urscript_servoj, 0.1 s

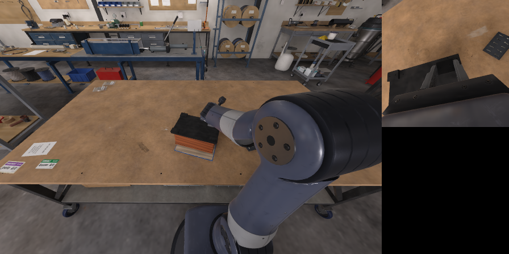R joints -13 15 105 -46 29 -114, 540 27 229, 65 -22 -73, -32 -95 0, 42. Torso joints 430. Base. Head 0 45. Camera 22 154 698, 70 0 -71, 0 -100 0
servoj([-0.2214, 0.2604, 1.8303, -0.8057, 0.5057, -1.9931])
rq_move(159)
set_torso([0.430])
set_base([0.000, 0.000, 0.0000])
set_head([-0.0006, 0.7924])

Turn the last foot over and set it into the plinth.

servoj([-0.2098, 0.2683, 1.8288, -0.8061, 0.4938, -1.9989])
rq_move(182)
